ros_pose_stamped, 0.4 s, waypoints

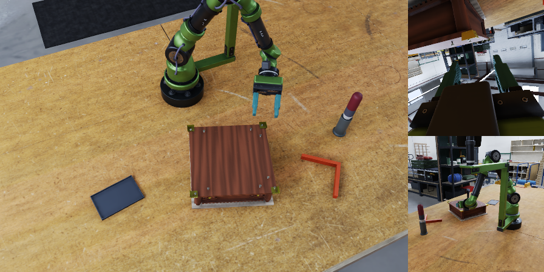R 320 172 143, 80 -48 -36, 53 85 3, 61. Camera 943 -341 1097, -53 24 -81, 41 91 1
pose: {position: {x: 0.3197, y: 0.1724, z: 0.1425}, orientation: {x: 0.234, y: 0.791, z: -0.144, w: 0.547}}
gripper: {position: 0.0609}

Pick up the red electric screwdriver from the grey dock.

pose: {position: {x: 0.3295, y: 0.2120, z: 0.1640}, orientation: {x: 0.342, y: 0.863, z: -0.115, w: 0.353}}
gripper: {position: 0.0663}
